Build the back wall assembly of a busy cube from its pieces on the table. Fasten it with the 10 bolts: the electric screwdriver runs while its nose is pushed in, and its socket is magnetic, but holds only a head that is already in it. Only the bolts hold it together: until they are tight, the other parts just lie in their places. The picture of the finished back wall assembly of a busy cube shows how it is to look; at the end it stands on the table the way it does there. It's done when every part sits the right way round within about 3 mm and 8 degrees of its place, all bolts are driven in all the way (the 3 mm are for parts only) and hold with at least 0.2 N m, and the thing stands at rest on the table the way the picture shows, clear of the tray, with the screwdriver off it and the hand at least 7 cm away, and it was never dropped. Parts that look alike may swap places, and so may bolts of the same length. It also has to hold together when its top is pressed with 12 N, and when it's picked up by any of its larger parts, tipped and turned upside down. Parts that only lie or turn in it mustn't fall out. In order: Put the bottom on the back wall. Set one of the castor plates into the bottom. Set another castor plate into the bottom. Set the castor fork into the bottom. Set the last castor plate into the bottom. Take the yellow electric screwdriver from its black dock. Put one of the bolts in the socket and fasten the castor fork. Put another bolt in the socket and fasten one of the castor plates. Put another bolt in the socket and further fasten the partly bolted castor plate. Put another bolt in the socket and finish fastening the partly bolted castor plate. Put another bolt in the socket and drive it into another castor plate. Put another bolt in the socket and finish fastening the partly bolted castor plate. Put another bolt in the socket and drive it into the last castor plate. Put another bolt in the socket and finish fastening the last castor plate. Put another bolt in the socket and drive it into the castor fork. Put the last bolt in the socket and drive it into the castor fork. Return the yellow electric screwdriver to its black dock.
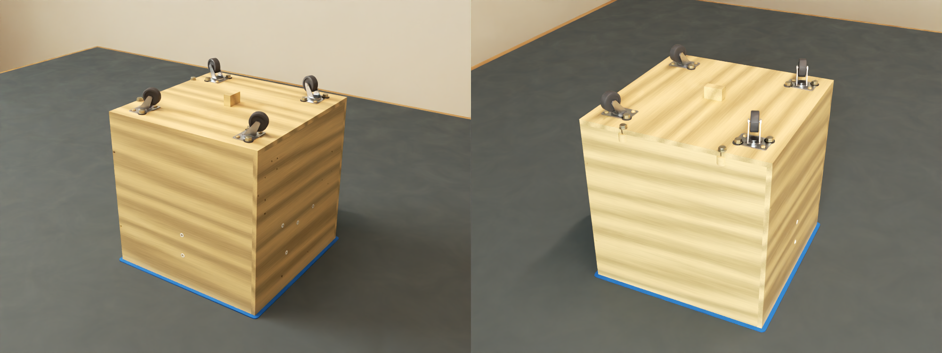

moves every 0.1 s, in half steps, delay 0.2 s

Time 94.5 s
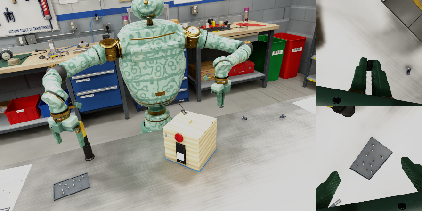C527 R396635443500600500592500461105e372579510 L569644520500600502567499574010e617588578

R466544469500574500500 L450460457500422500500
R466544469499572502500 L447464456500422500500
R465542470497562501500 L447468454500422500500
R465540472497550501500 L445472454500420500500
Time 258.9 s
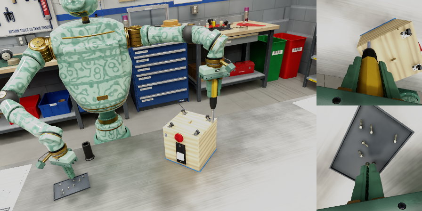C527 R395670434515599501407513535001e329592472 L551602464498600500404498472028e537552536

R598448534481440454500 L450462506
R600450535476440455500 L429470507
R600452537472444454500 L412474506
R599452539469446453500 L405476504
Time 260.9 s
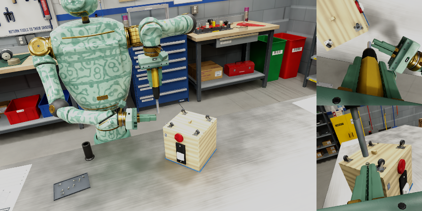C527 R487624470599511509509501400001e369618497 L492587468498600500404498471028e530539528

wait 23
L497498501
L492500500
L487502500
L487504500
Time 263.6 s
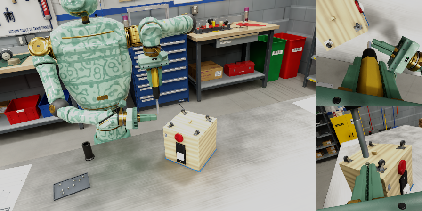C527 R487624470599511509509501400001e369618497 L492587468498600500404498472028e530539528

L489504501
L496504501
L498506499
L500508500
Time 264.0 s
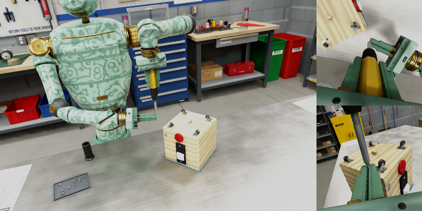C527 R487624470599511509509501400001e369618497 L490589467498600500404498472028e530539526

L497510501
L499512502
L499510502
L501508503
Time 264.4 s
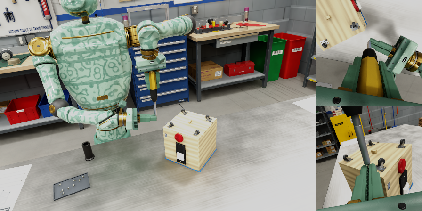C527 R487625470599512509509501400001e369618497 L490590467498600500404498472028e530540526

hold
L497504501
hold
L497506501
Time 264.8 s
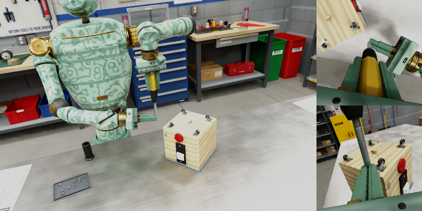C527 R487625470599512509508501400001e369618497 L490591467498600500404498471028e530540526

hold
L499502502
L501498503
L501496503
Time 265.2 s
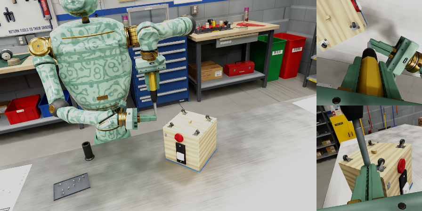C527 R487625470599512508508501400001e369618497 L490591467499600500404499471028e530540526

L499496504
hold
hold
hold
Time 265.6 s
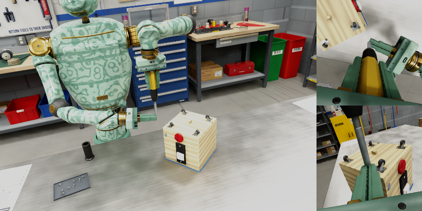C527 R487624470599511509508501400001e369618497 L490590467499600500404499472028e530539526

hold
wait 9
R499496502500500500514
R499498502500500500508
hold
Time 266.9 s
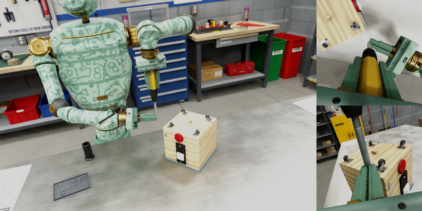C527 R487624470599511509509501400001e369618497 L490590468499600500404499471028e530539527

hold
hold
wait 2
R494498500
R486498498
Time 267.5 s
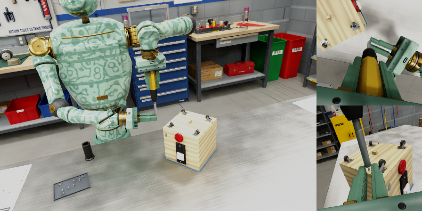C527 R487624470599511509509501400009e369618497 L490590468498600500404498472028e530540527

R471502493503500503500 L502494501
R455508488508502509500e451498475 L506494500
R439516481515504519500 L519494491
R423526470525506533500 L539494483
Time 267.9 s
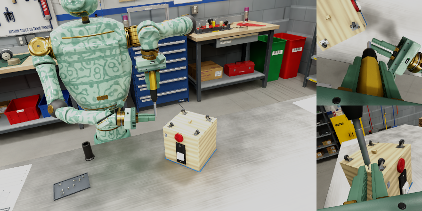C527 R484624469599512509508502400009e366619496 L490590468498600500404498472028e530540527

R417536464533510542500 L563494473
R414542461538514547500 L584496465
R408544459539518550500 L595500462
R405546456537522549500 L596502461
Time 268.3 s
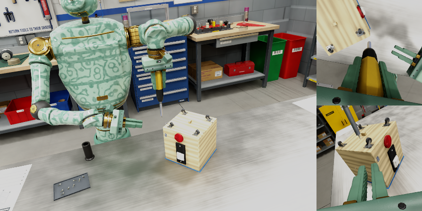C527 R469630463595532507501520402009e350613485 L498589464498600500404498472028e531541527

R403546455535524550500 L593504462499500497500
R405544456533528550500 L591504463
R405544456531530549500 L584508465
R405542456528534551500 L578510465
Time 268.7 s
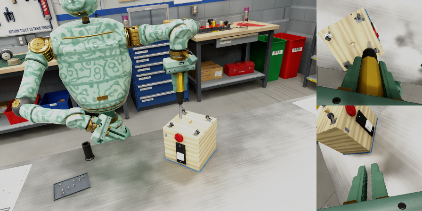C527 R450639454579561506474542413009e338602477 L519590455498600500404498472028e530544526

R403540455525536549500 L563518473
R402538457521538548500 L539524483
R404540458516542549500 L519522491
R407542457512544548500 L505516497
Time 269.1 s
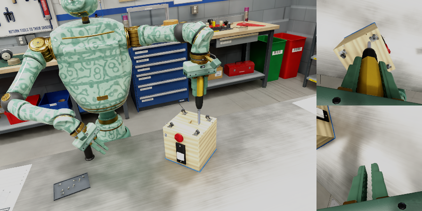C527 R430649444554584505439543434009e333594472 L535593448498600500404498472028e526547519

R407546455511544547500 L500508500
R408546453506544548500 L499502502
R415546457502538540500 L497498501
R422546461501528532500
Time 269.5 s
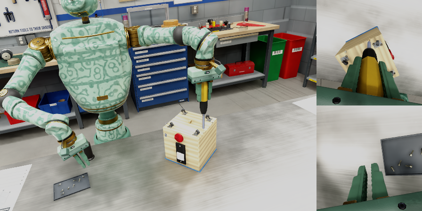C527 R410659434523597502410523463009e334589469 L538598446499600499404498472028e525549518

R436540470500518519500
R458526481499508510500
R478514491
hold
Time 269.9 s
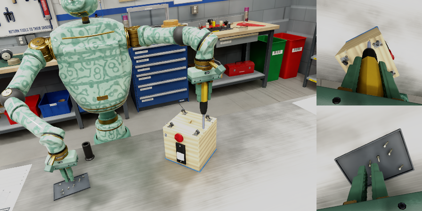C527 R393669425501600501401501484009e338589468 L538598446499600499404498472028e525549518

hold
hold
hold
hold
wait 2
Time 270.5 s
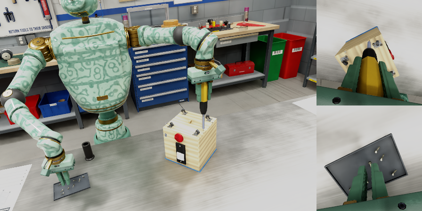C527 R391671424499600501401499484009e338590469 L538598446499600499404498472028e525549518

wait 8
L499498502
L500502500
L500506500
L497508501
L497506501
L499506502
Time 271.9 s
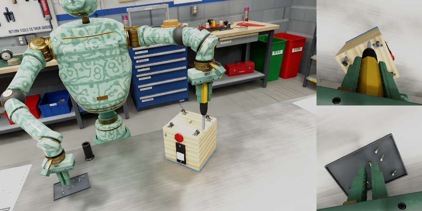C527 R391671424499600501401499484009e338590469 L538599446499600499404498472028e525550518

L499506502
L499506502
L500506500
L499506502
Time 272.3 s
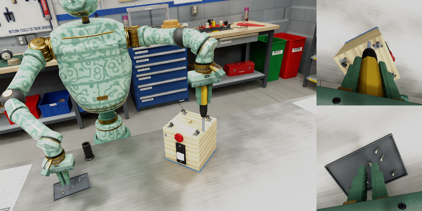C527 R391671424499600501401499484009e338590469 L538601446499600499404498472028e525551518

L499504502
L499496502
hold
hold
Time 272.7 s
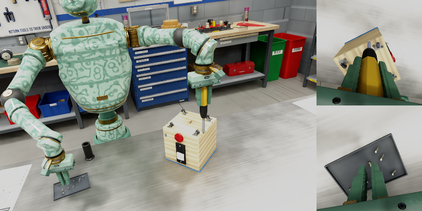C527 R390671424499600501401499484009e338590469 L538602446499600499404498472028e525552518

hold
hold
hold
L500498500
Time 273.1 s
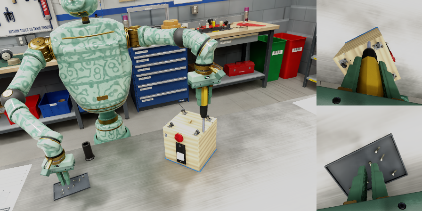C527 R391671424499600501401499484009e338590469 L538602446499600499404498472028e525551518

L499504502
L497512501
L499516502
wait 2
L499508502
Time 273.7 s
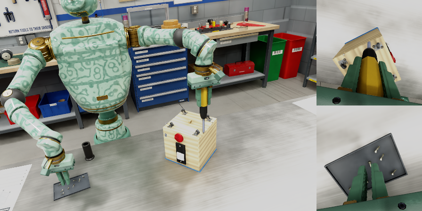C527 R390670424499600501401499484009e338590469 L538603446499600499404499472028e525552518

L497508501
L498508499
L501508498
L503508499
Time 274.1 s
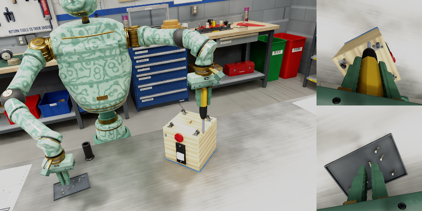C527 R390671424499600501401499484009e338590469 L537603446499600499404499471028e525552518

L504508501
L503508503
L501508504
L499508502
